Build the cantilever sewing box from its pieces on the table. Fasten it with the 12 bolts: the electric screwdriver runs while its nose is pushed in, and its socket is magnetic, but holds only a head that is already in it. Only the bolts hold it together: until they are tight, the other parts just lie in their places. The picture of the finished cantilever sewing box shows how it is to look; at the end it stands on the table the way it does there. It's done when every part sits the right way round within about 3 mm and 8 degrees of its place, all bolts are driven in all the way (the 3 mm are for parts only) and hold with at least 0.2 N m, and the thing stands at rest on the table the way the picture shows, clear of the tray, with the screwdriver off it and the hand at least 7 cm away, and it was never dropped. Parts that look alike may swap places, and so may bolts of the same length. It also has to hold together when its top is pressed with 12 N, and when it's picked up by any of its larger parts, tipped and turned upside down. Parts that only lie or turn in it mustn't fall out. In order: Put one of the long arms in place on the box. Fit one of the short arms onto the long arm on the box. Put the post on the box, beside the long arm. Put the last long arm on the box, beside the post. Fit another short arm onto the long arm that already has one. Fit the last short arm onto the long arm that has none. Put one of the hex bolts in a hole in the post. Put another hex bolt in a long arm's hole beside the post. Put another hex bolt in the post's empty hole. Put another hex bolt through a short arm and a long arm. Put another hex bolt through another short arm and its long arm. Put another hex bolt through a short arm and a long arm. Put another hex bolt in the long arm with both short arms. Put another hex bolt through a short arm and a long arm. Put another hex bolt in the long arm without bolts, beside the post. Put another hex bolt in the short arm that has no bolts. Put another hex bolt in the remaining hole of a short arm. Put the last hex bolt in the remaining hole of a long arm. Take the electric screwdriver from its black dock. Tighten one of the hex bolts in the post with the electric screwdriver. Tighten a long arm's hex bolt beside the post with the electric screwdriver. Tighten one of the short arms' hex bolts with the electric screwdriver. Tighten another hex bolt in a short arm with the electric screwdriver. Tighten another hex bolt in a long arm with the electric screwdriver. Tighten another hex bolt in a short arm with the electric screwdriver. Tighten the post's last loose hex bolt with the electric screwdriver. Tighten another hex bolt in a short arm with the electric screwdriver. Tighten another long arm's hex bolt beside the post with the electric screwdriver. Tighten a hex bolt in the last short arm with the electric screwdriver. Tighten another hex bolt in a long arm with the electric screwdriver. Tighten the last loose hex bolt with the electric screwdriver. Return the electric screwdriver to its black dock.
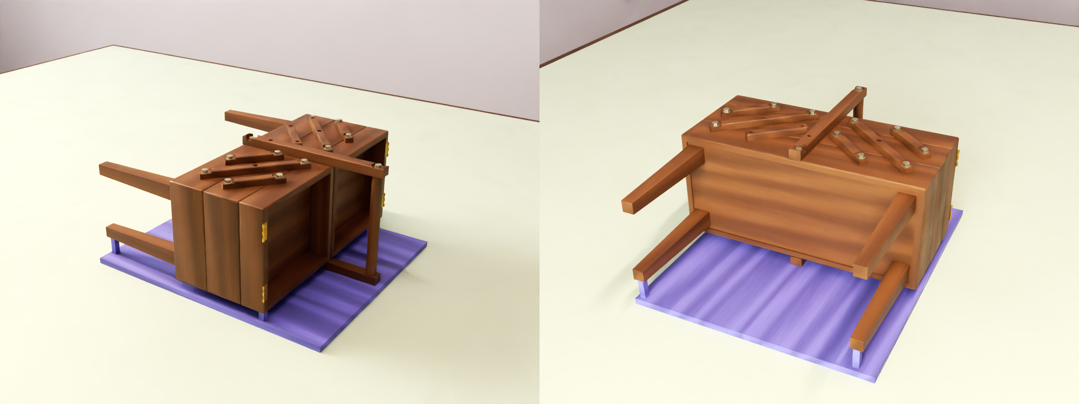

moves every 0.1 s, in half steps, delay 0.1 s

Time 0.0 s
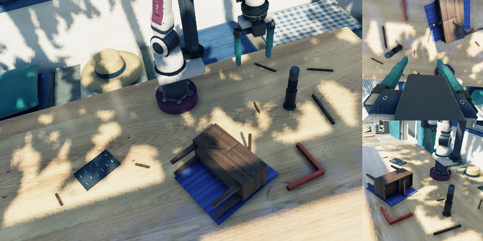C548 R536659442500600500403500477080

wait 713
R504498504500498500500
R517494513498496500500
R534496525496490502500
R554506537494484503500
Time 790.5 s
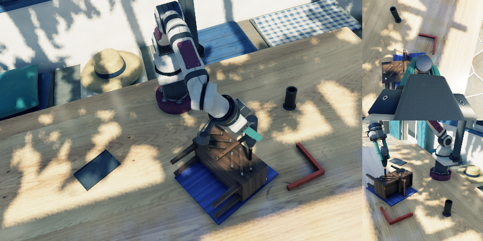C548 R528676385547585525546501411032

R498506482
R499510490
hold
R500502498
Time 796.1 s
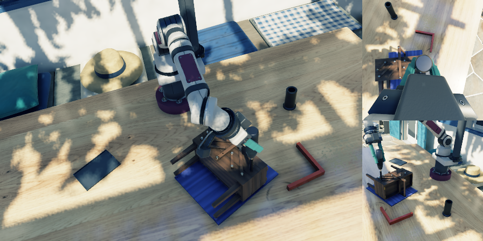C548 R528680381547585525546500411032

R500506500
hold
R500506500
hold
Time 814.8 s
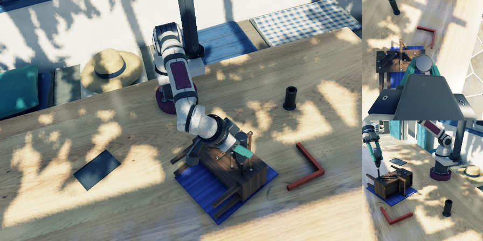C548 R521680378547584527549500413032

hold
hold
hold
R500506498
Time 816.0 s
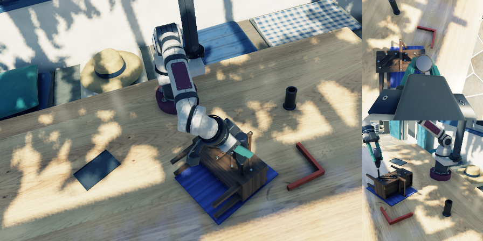C548 R521681378547584527549500413032

hold
hold
hold
hold
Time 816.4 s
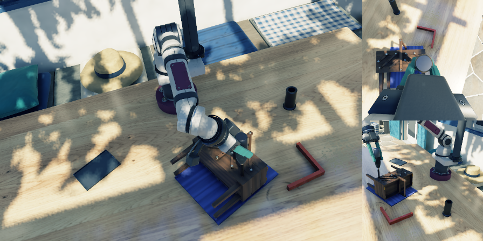C548 R521681378547584527549500413032

R500506500
hold
hold
R500508500
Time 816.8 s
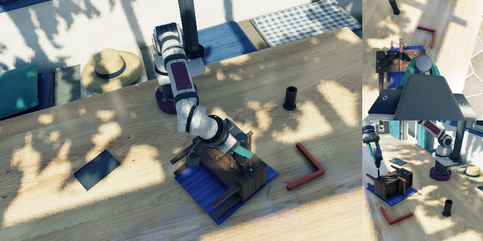C548 R521681378547584527549500413032

hold
hold
hold
hold
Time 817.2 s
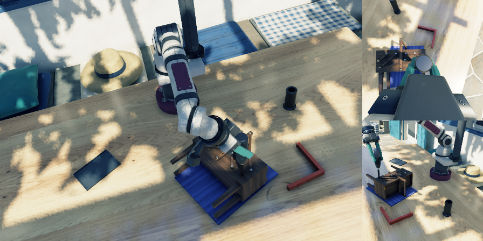C548 R521681378546584527550500413032

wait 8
R500508500
hold
hold
hold
hold
hold
hold
R500504500500496502500
R498500500500494502500
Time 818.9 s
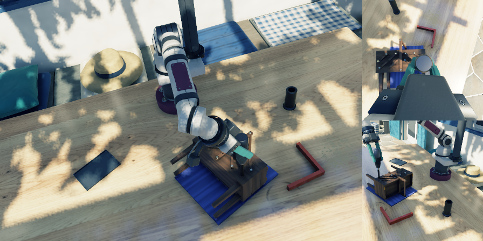C548 R521681378546584527549500413032

R498498500500494500500
R498494500
R500492500
R500488500
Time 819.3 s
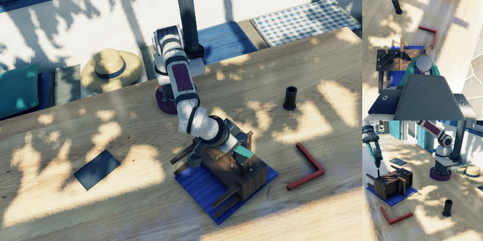C548 R521681378546584528552500415032

hold
hold
R500498500
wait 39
R496494502
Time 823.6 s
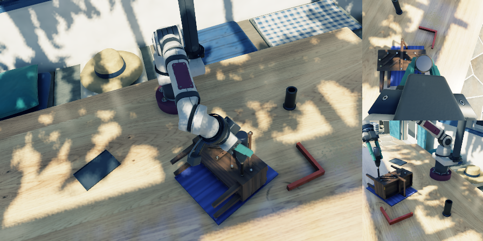C548 R521679378545585528552500415032

R493484507
R485482515
R478488524
R474494528
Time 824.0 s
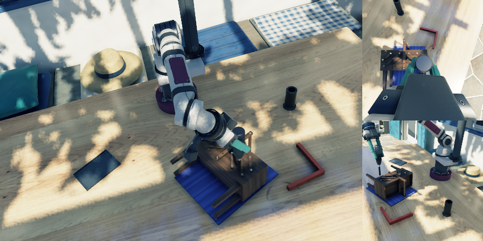C548 R518677381546585528552500415032

R476498526
R482502520
R491506509
R498508502
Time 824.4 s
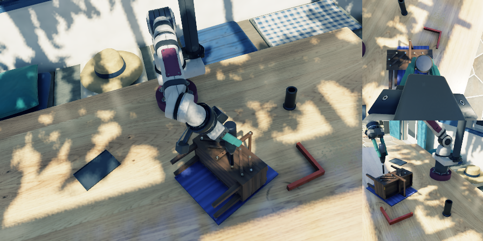C548 R514677385546584528552500415032

hold
hold
R498498500
hold
hold
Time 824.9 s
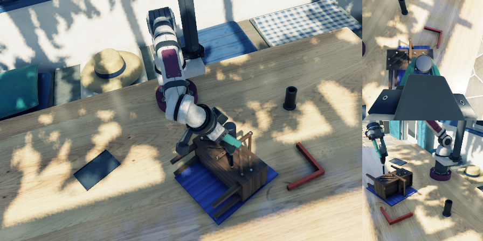C548 R514678385545585528552500415032

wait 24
R500502500
R502504502
R502504502
R500502500
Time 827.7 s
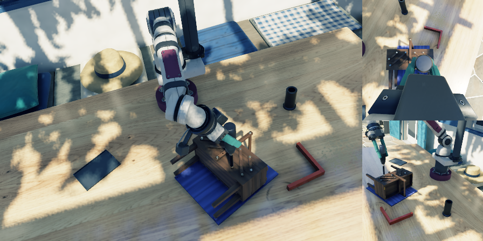C548 R514679385545585528552500415032

R500502500
hold
hold
R500500498
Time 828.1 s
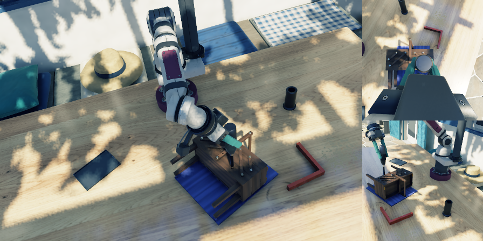C548 R514679385545584528552500415032

R500506498
R498512498
hold
hold
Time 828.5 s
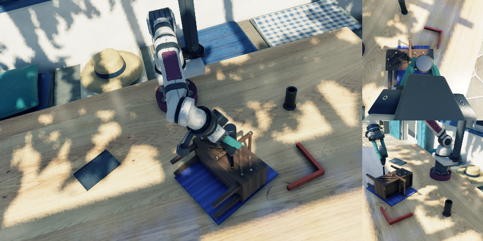C548 R514680385546584529552501415032

hold
hold
hold
hold
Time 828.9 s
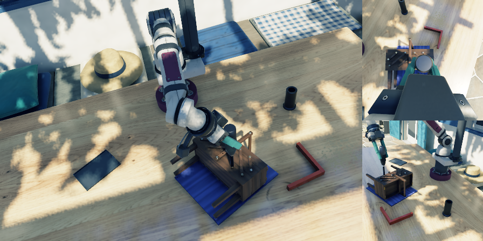C548 R514680385546584529552501415032

hold
hold
hold
hold
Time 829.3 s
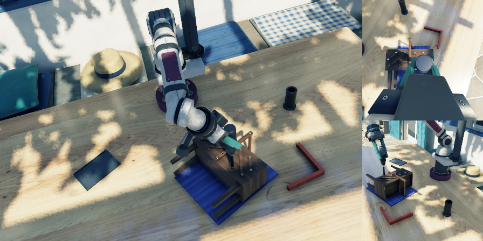C548 R514680385546584529552501415032

hold
hold
hold
hold
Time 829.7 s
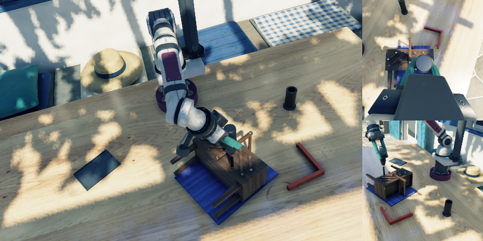C548 R514680385546584529552501415032

hold
hold
hold
hold
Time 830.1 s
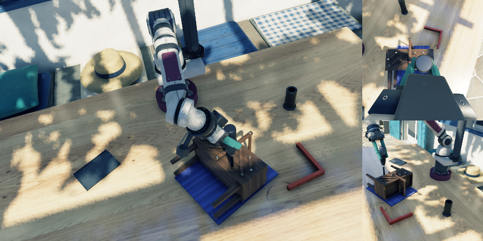C548 R514680385546584529552501415032

hold
hold
hold
hold
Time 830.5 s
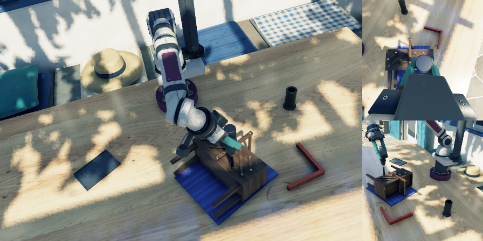C548 R514680385546584529552501415032

hold
hold
hold
R500506500
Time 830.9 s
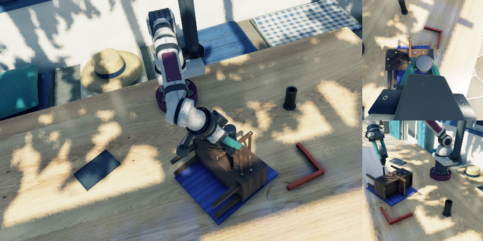C548 R514680385546584529552501415032

hold
hold
hold
hold
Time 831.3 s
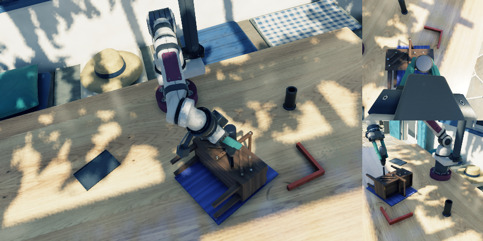C548 R514680385546584529552501415032

hold
hold
hold
hold
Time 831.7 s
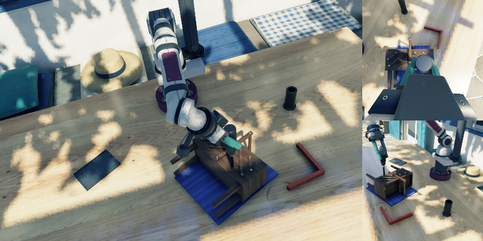C548 R514680385546584529552501415032

hold
R500506500
hold
hold
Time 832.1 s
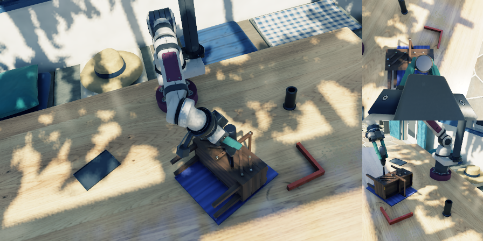C548 R514681385546584529552501415032

hold
hold
hold
hold
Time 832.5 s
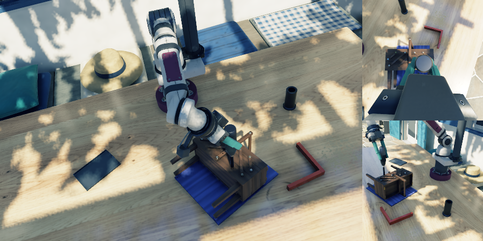C548 R514681385546584529552501415032

R500506498
hold
hold
hold
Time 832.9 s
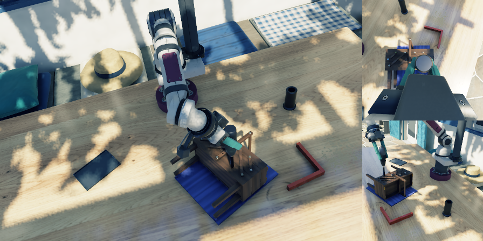C548 R514681385546584529552501415032

R500506500
hold
R500506500
hold
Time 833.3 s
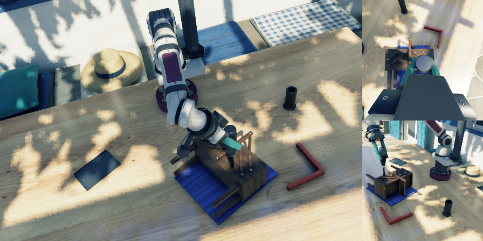C548 R514681385546584529552501415032

hold
hold
hold
hold
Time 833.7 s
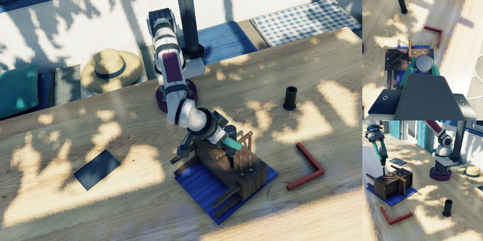C548 R514681385546584529552501415032

R500506500
hold
R498506500
hold
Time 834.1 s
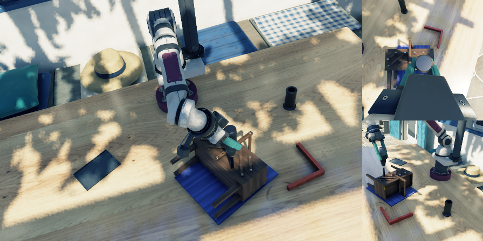C548 R514681385545584529553501415032

hold
R500506500
hold
hold
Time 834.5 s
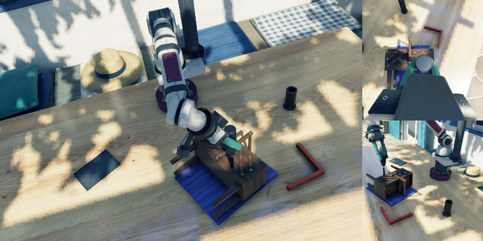C548 R514681385546584528552500415032

R500506500
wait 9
R500502500500496502500
R498498500500494502500
R498496500
R498494500500498500500
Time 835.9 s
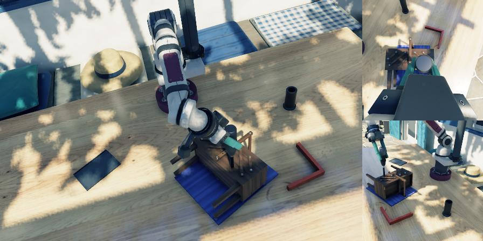C548 R514681385545584530554501416032

R498490500
R500488500
hold
hold
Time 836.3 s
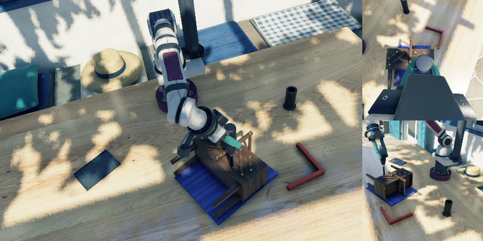C548 R514679385544585530555501416032

hold
hold
hold
R498498500
hold
R500498500
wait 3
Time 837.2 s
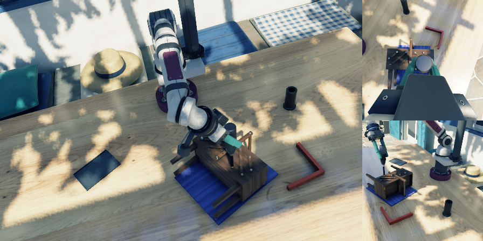C548 R514679385544584530555501416032

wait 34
R493490507
R485480513
R472480523
R461490532
R461498534
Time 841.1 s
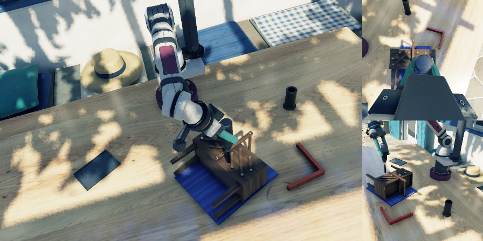C548 R510676389545584529555500416032

R466500527
R477506516
R489510507
R496508502
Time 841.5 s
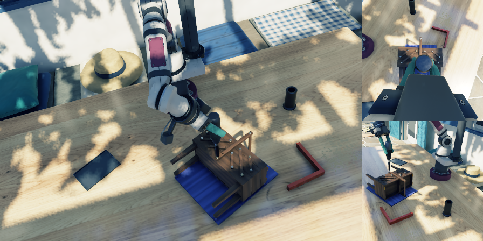C548 R504677394545584530555500416032

hold
hold
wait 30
R500500500
R500502500
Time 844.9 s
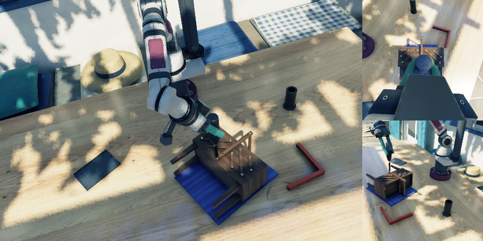C548 R504678394544584530555501416032

R500504500
R500504500
R502504500
hold
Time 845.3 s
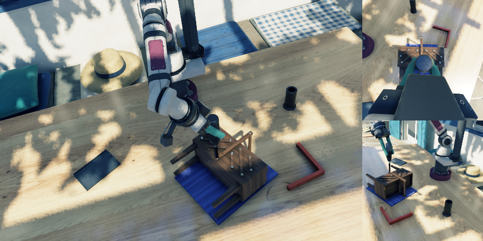C548 R504679394545584530555501416032

hold
hold
R500502498
R500510500
R500514500
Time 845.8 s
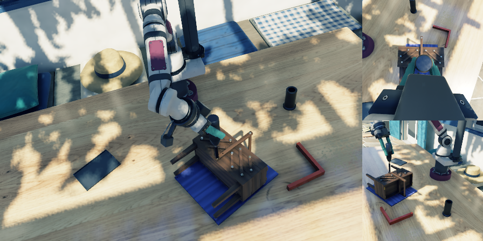C548 R504679394544584530555501416032

R500510500
R500508500
hold
hold
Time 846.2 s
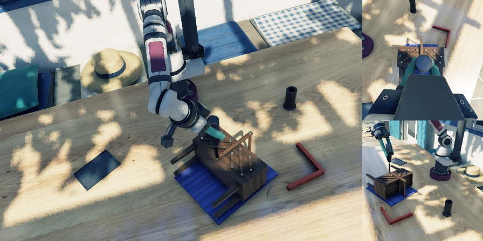C548 R504680394545584530555501416032

hold
hold
hold
hold
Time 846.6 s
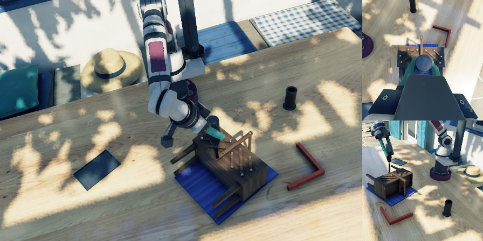C548 R504680394545584530555500416032

hold
hold
hold
hold
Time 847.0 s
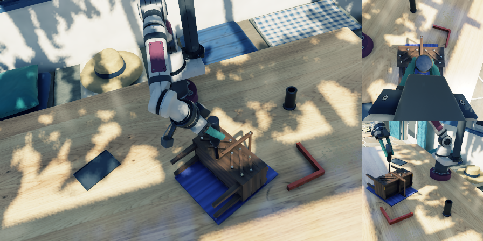C548 R504680394545584530555500416032

hold
hold
hold
hold
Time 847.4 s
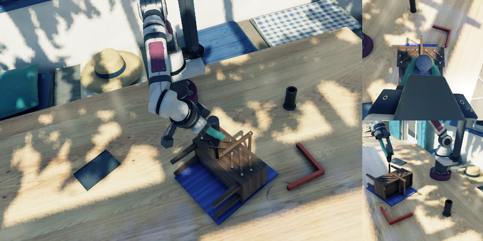C548 R504680394545584530555500416032

hold
hold
hold
hold
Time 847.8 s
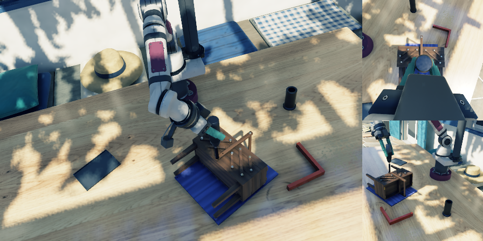C548 R504680394545584530555500416032

hold
hold
R500504500
hold
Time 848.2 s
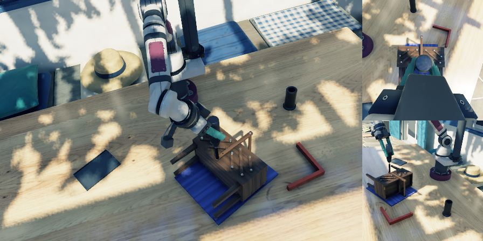C548 R504680394545584530555500416032

hold
R500506500
hold
hold
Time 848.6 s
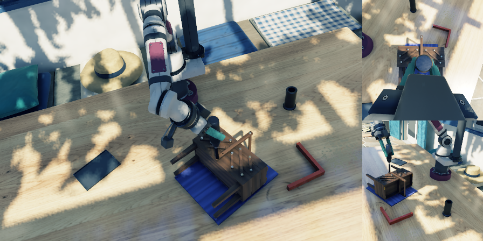C548 R504681394545584530555501416032

hold
hold
R500504498
hold
